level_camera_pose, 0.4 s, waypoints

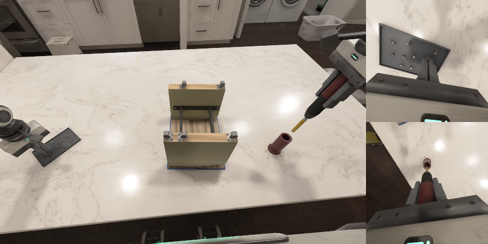R 357 270 279, 0 100 0, 7 0 100, 30. L -519 534 266, 1 100 0, -51 1 -86, 2. Base. Head -4 53. Camera 1309, 0 80 60, 100 0 0
R589567320500600500507500600030 L370633316501600500449501414002 B500500500 E500500

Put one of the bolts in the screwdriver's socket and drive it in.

R587567319500600500507500600020 L371634317500600501448501414000
